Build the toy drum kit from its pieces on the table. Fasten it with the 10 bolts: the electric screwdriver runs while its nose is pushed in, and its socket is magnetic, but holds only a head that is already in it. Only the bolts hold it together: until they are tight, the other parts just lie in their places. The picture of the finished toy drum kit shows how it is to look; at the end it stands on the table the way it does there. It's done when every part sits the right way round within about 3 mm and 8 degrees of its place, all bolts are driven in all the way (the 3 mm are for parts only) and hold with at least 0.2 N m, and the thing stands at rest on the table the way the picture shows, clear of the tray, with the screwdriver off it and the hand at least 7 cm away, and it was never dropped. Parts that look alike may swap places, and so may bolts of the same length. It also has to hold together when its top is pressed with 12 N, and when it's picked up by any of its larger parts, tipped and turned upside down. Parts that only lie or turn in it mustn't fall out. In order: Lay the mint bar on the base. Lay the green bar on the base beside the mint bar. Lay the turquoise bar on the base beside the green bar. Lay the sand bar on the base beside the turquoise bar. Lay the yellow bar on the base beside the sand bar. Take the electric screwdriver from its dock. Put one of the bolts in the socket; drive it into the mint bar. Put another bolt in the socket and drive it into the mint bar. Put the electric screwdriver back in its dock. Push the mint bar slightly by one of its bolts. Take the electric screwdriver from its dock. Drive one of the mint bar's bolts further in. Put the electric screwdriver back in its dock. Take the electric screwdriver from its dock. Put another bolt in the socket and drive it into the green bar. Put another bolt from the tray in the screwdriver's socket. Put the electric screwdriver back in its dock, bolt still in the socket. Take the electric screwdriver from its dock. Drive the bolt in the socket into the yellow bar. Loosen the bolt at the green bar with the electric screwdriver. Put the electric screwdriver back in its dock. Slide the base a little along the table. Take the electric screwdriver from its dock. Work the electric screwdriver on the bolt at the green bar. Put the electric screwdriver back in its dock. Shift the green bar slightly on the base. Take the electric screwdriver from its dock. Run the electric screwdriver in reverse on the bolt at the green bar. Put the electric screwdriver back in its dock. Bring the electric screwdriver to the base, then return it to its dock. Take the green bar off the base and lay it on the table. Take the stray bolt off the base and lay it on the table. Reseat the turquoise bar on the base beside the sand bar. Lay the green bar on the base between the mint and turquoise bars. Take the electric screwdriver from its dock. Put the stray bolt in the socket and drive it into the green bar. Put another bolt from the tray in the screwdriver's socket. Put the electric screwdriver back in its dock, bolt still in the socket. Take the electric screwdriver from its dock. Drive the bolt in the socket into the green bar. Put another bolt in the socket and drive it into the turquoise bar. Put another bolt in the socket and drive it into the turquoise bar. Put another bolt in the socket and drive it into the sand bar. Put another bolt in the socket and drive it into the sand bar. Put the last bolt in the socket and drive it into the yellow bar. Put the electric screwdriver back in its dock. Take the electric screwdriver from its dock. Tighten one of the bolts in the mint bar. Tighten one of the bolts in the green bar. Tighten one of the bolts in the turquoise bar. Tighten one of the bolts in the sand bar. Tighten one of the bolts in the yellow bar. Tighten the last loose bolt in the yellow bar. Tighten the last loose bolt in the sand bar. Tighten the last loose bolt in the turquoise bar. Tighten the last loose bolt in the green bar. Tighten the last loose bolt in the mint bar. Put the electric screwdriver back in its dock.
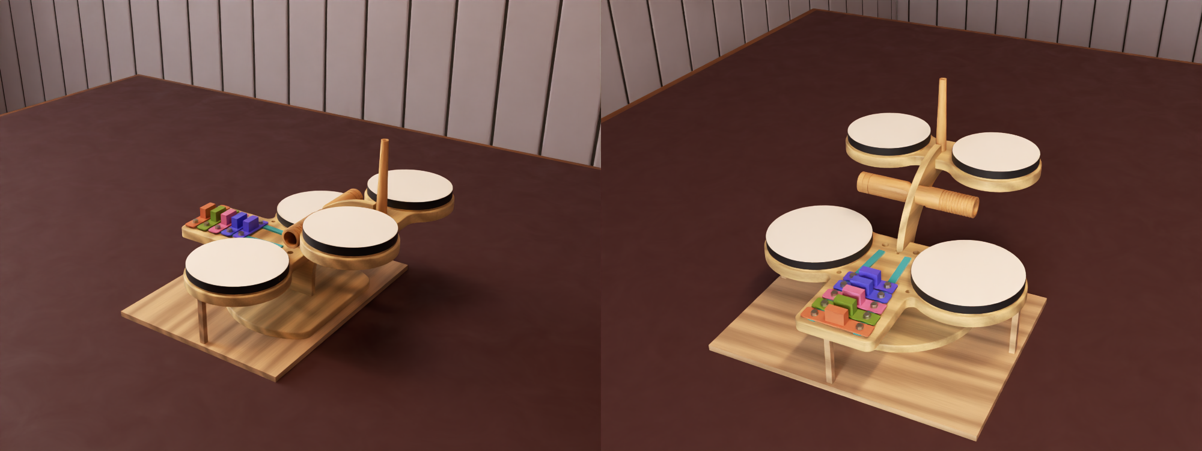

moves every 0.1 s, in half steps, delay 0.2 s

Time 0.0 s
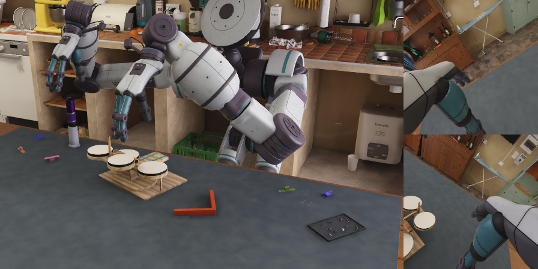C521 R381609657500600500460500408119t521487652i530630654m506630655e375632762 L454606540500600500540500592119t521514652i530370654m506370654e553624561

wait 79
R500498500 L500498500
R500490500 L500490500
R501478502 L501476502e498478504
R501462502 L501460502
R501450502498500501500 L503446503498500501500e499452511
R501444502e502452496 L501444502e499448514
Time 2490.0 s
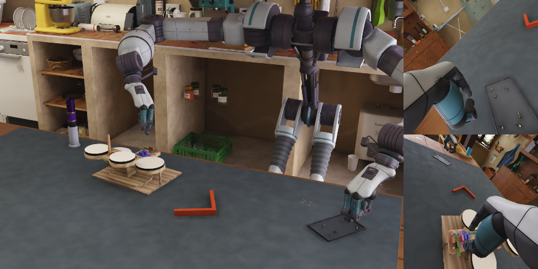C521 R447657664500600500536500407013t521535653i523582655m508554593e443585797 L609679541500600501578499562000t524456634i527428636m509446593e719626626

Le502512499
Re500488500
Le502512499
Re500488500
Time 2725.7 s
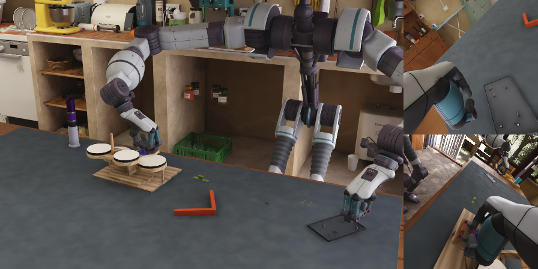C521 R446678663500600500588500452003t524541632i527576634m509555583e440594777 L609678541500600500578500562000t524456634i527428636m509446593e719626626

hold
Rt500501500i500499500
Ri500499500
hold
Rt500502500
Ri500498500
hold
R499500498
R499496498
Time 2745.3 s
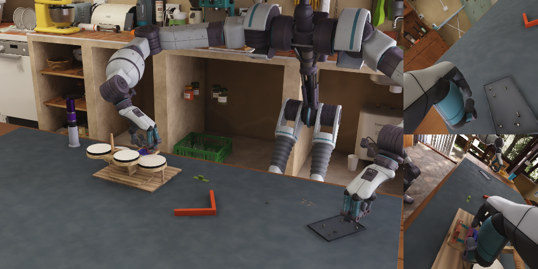C521 R445676661500600500583500445016t524533633i526584635m509555593e440594778 L609678541500600500578500563000t524456634i527428636m509446593e719626626

R498510501
hold
R497502502
R495500503
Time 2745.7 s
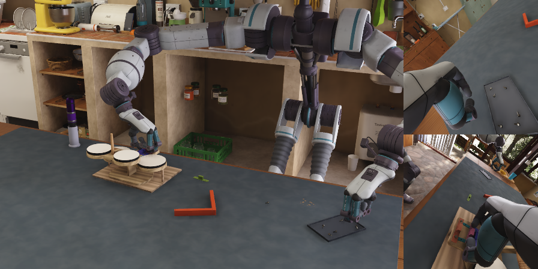C521 R445678661500600500583500445016t524533633i526584635m509555593e440594777 L609678541500600500578500562000t524456634i527428636m509446593e719626626

R496500505
R498498504
R497500502
hold
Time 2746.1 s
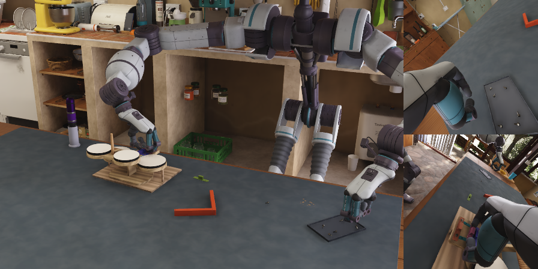C521 R444678662500600500583500445016t524533633i526584635m509555593e440594778 L609678541500600500578500563000t524456634i527428636m509446593e719626626

hold
R500498500
hold
hold
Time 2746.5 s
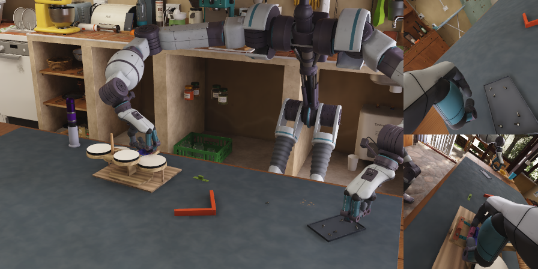C521 R444678662500600500583500445016t524533633i526584635m509555593e440594778 L609678541500600500578500562000t524456634i527428636m509446593e719626626

hold
hold
hold
hold
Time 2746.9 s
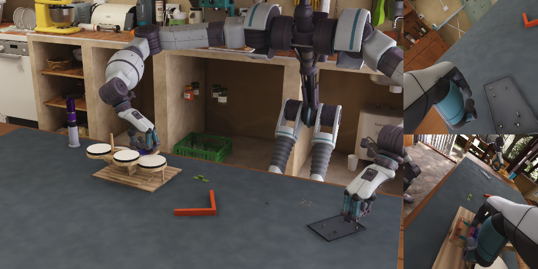C521 R444678662500600500583500445016t524533633i526584635m509555593e440594778 L609678541500600500578500563000t524456634i527428636m509446593e719626626

hold
Ri500499500
hold
R500498500t500502499i500497499m500500498
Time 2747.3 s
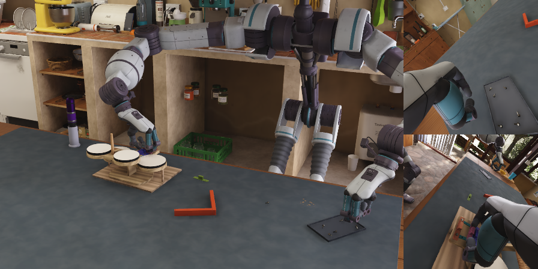C521 R444678662500600500583500445016t524533633i526584635m509555593e440594778 L609678541500600500578500563000t524456634i527428636m509446593e719626626

R500492500t500503499m500499496
R500486500
R498478497t500502500i500499500m500500496
R496472490500498500500i500499500m500500496
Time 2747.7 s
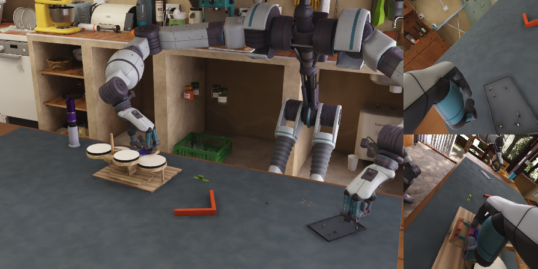C521 R444676662500600500583500445012t524535632i526581635m509554590e440593778 L609678541500600500578500563000t524456634i527428636m509446593e719626626

R493468481500496500500t500501500i500499500m500500496
R487470471500494500500t500501500i500498500m500500497
R483474466501492502500t500499501i500501501m500500501
R484480463501492502500i500501501m500501508
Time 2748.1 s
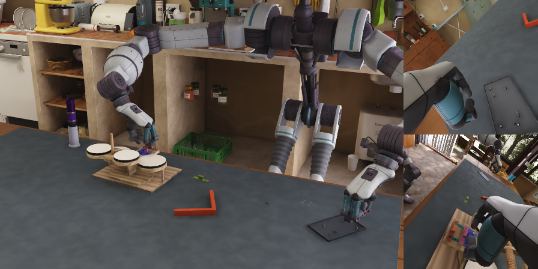C521 R442669657500600499585499448010t524537632i526580635m509554585e439593775 L609678541500600500578500563000t524456634i527428636m509446593e719626626

R487484471500494500500
R492488479500496500500m500500505
R494492490
R500496496500498500500
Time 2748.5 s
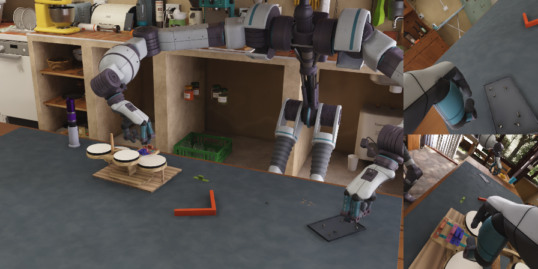C521 R439666652500600500587500451012t524536633i526581635m509555592e439594768 L609678540500600500578500562000t524456634i527428636m509446593e719626626

hold
hold
hold
hold
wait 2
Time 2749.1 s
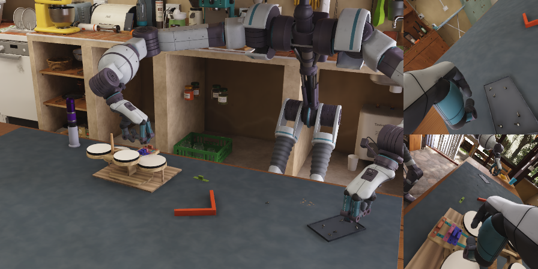C521 R439666651500600500588500452012t524535633i526581635m509554593e439594767 L609678541500600500578500562000t524456634i527428636m509446593e719626626

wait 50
R500498500
R505490497
R515480493e499486498
R534474486500502500500
R554474481
R574484475500502500500
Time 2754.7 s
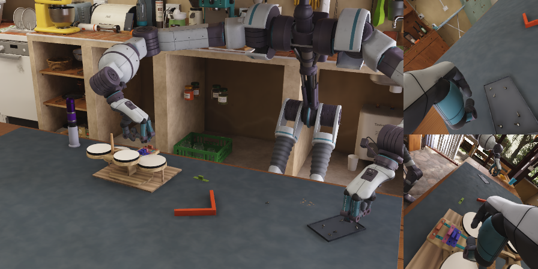C521 R441663651500600500587500451012t524535633i526581635m509554593e439592767 L609678541500600500578500563000t524456634i527428636m509446593e719626626

R587488469500504500500
R594490465500504500500e499498479
R594492463500504500500
R596494461
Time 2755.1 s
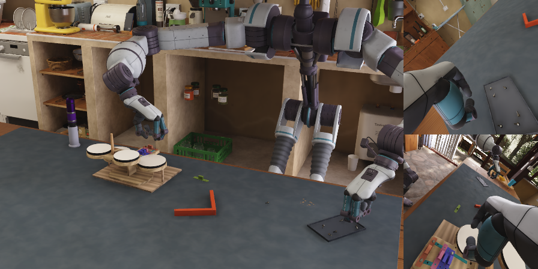C521 R457660645500600500586500449012t524535633i526581635m509554593e439592764 L609678541500600500578500563000t524456634i527428636m509446593e719626626

R595504464499504498500e499504465
R587516469
R579530475499502498500
R564550482499502498500
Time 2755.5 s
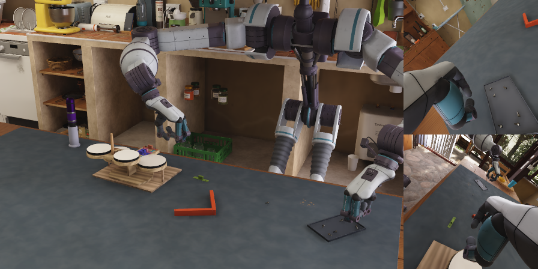C521 R477660637500600501585501447012t524535633i526581635m509554593e438593756 L609678541500600500578500562000t524456634i527428636m509446593e719627626

R550572486499504498500e507524474
R535578485
R527570486
R519558493
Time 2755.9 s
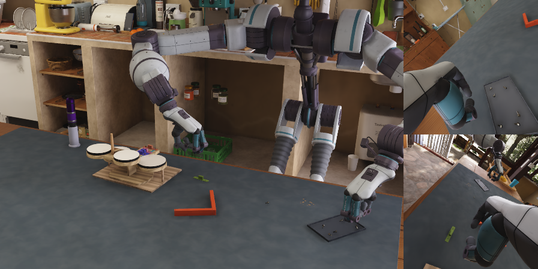C521 R490671633500600501584500445012t524535633i526581635m509554593e440597750 L609678541500600500578500562000t524456634i527428636m509446593e719626626

R511534495498502501500
R505516497
hold
hold
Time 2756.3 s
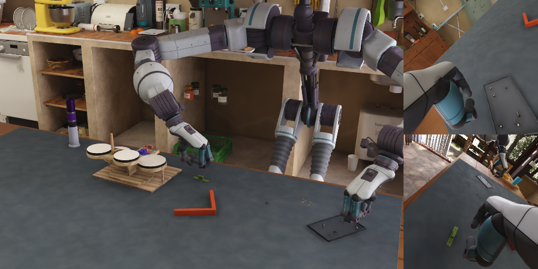C521 R493681631500600500583500445012t524535633i526581635m509554593e441601748 L609678540500600500578500563000t524456634i527428636m509446593e719626626

hold
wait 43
R501502502
R503510505
R507520512e498500504
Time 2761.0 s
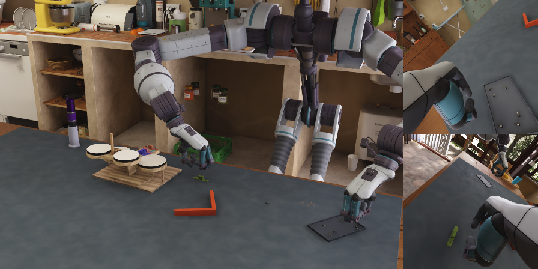C521 R494682631500600500583500445012t524535633i526581635m509554593e441601748 L609678541500600500578500562000t524456634i527428636m509446593e719626626

R512534519500502500500
R515542524500504500500
R516544525
R514540522500502500500
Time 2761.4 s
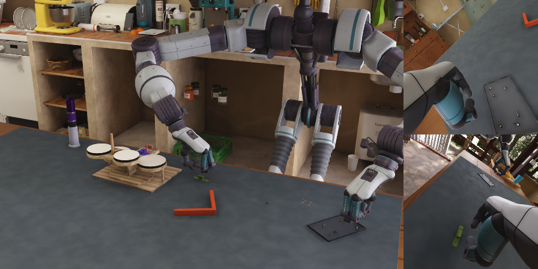C521 R496688635500600500582500443012t524535633i526581635m509554593e441603749 L609678540500600500578500562000t524456634i527428636m509446593e719627626

R509530511
R505522504
R502514499
R500508500
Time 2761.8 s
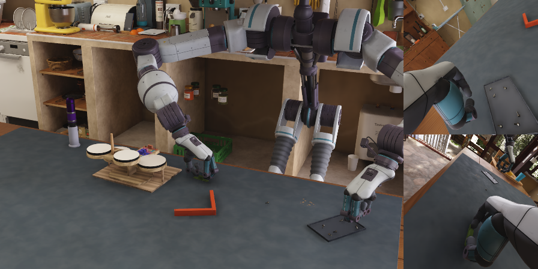C521 R498695638500600500582500443012t524535633i526581635m509554593e441605751 L609678541500600500578500563000t524456634i527428636m509446593e719627626

R500504500
hold
hold
hold
hold
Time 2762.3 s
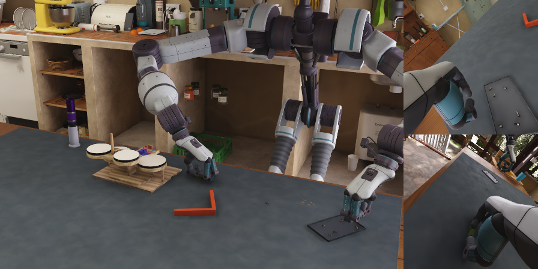C521 R498696638500600500582500443010t524536633i526580635m509554593e441606751 L609678541500600500578500562000t524456634i527428636m509446593e719627626

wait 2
Rt500502500i500498500
R500500500t500502499
R500498500t500503499i500498499m500500497
R499496498i500498499m500499496
Rm500500496
Rm500500496
Rt500501500i500499500m500500496
Rt500501500i500499500m500500496
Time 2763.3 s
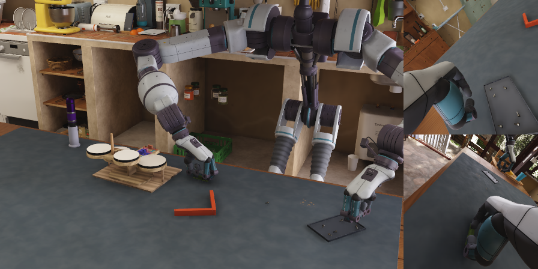C521 R498695637500600500582500443006t524539632i526577634m509554588e441606751 L609678541500600500578500562000t524456634i527428636m509446593e719627626

Rt500501500i500499500m500501497
Rt500502500i500499500
Ri500499500
hold
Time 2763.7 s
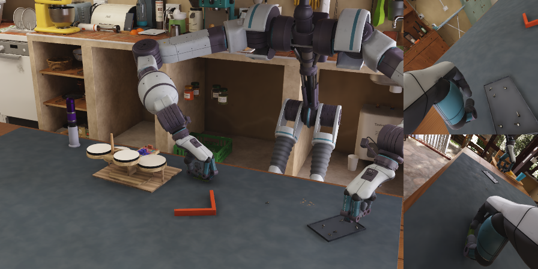C521 R498695637500600500582500443005t524540633i527576634m509555583e441606751 L609678541500600500578500562000t524456634i527428636m509446593e719627626

Ri500498500
hold
Rt500502500
hold
hold
Rt500502499i500498500
hold
hold
Rt500503499
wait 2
Ri500498499
hold
R500498500
R498492501
R495478503e497484507
R490460506
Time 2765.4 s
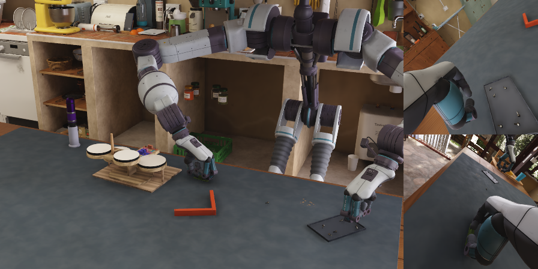C521 R498695637500600500582500443004t524541633i527575635m509555583e441605751 L609678541500600500578500563000t524456634i527428636m509446593e719627626

R483438511
R477422516
R468416517500498500500e493464535
R465422519
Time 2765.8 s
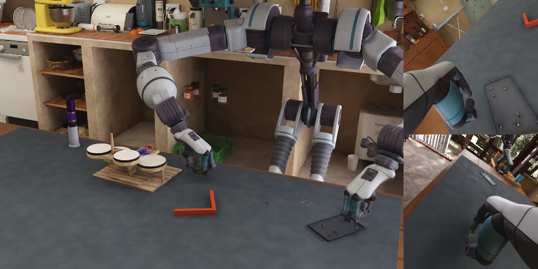C521 R495685639500600500582500443004t524541633i527575635m509555583e440600756 L609678541500600500578500563000t524456634i527428636m509446593e719626626

R454440524502498499500
R439456531502498499500
R424474540502498499500
R415486548502498499500e500482554
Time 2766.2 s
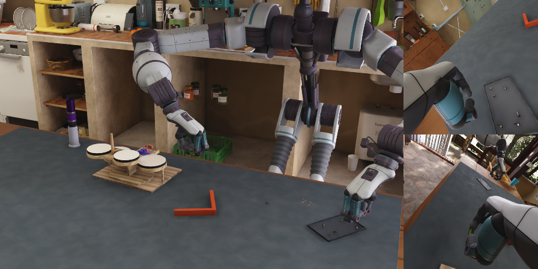C521 R487670644500600500583500444004t524541633i527575635m509555583e439595764 L609678541500600500578500562000t524456634i527428636m509446593e719626626

R414496551502498499500
R416498547500496500500
R418504546
R414506547501498502500
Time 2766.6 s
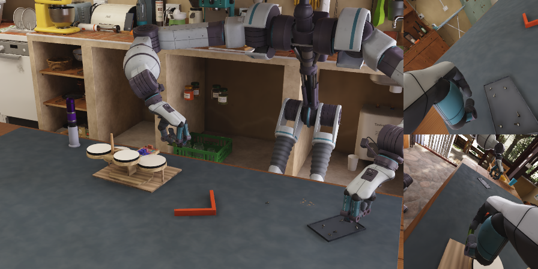C521 R469667654501600499584499445004t524541633i527575635m509555583e439592775 L609678541500600500578500562000t524456634i527428636m509446593e719626626

R420510542503498501500
R435516536
R454516521501498502500
R472514512e498494501
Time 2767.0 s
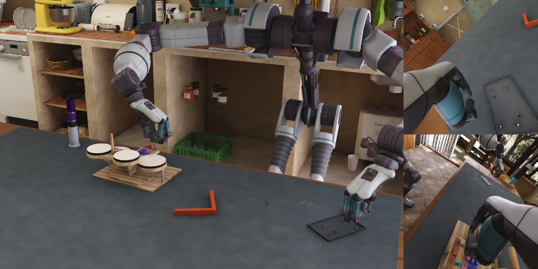C521 R453669663501600500585499447004t524541633i527575635m509555583e440591782 L609678541500600500578500562000t524456634i527428636m509446593e719626626

R488508503
R496502500
hold
hold
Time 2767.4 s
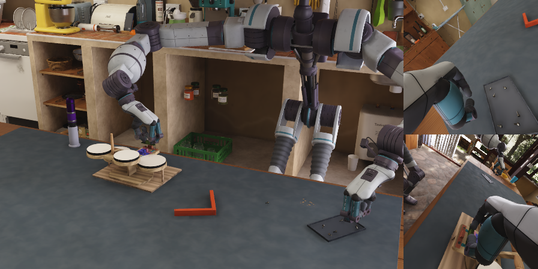C521 R447671665500600500585500447004t524541633i527575635m509555583e440591782 L609678541500600500578500562000t524456634i527428636m509446593e719627626

Rt501502500
hold
Ri500497499
Rt501503499
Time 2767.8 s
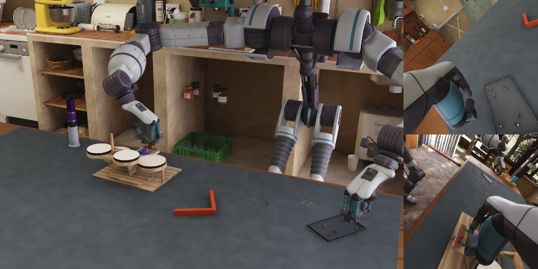C521 R447671666500600500585500447004t524541633i527575635m509555583e440591782 L609678541500600500578500562000t524456634i527428636m509446593e719627626

hold
hold
hold
hold
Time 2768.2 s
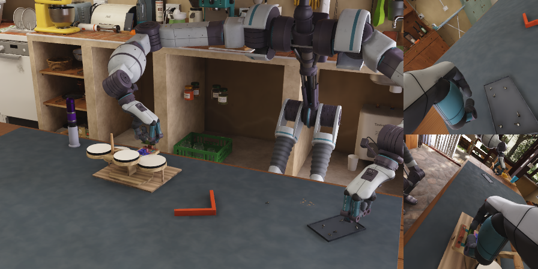C521 R447671665500600500585500447004t525541634i527575635m509555583e440591782 L609678541500600500578500562000t524456634i527428636m509446593e719627626

hold
Rt500503499
hold
hold
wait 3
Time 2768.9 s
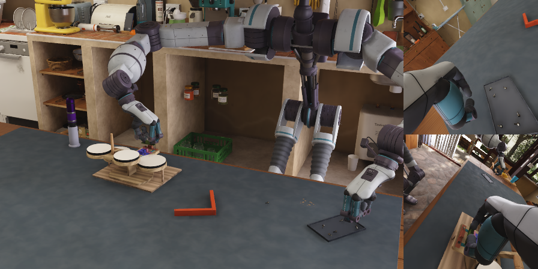C521 R447671665500600500585500447004t524541634i527575635m509555583e440591782 L609678541500600500578500562000t524456634i527428636m509446593e719627626

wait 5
R500502500
R500506500
R499510498500502500500
R499518498
R502522499500502500500
R500522500500502500500
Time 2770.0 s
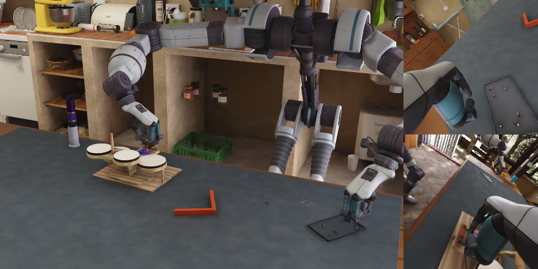C521 R447674665500600500585500447004t524541634i527575635m509555583e440591782 L609678541500600500578500563000t524456634i527428636m509446593e719627626

R500518500
R497512499
R497508499
hold
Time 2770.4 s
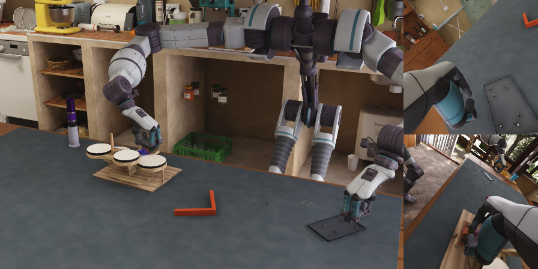C521 R447677665500600500584500446003t525541633i527575635m509555583e440592781 L609678541500600500578500562000t524456634i527428636m509446593e719627626

hold
hold
hold
hold
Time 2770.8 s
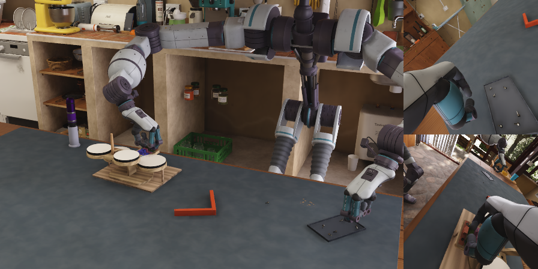C521 R447678665500600500584500446002t525542633i527574635m509555583e440593781 L609678541500600500578500563000t524456634i527428636m509446593e719627626

hold
hold
R500502500
hold
